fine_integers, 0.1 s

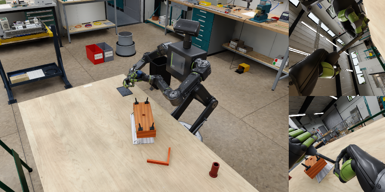R 429 -156 128, 9 96 -27, 98 -4 18, 0, tips 17 41 106, 19 50 107, 7 45 63, -10 43 56, -22 42 51. L 465 -105 240, 100 7 5, -5 96 -29, 0, tips 16 -43 124, 17 -53 123, 6 -42 79, -10 -38 76, -23 -36 73. Base. Camera 1193 1204 1103, -45 -69 -56, -84 54 2
42903,-15584,12816,-13809,-15123,-12428,0,1730,4087,10601,1938,5033,10707,684,4457,6254,-993,4284,5590,-2160,4164,5065,46471,-10451,23988,-2741,14976,-1804,0,1557,-4297,12382,1684,-5277,12320,583,-4220,7897,-968,-3815,7566,-2277,-3646,7308,0,0,0

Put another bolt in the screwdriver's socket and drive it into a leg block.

42843,-15317,13105,-13754,-15142,-12439,0,1950,5382,9802,2211,3864,9884,680,4463,6251,-1005,4299,5570,-2120,4168,5057,46412,-10587,23720,-2814,14952,-1791,0,1665,-5589,11885,1878,-4087,11784,589,-4331,7394,-974,-4054,6579,-2073,-3880,5958,2,10,1
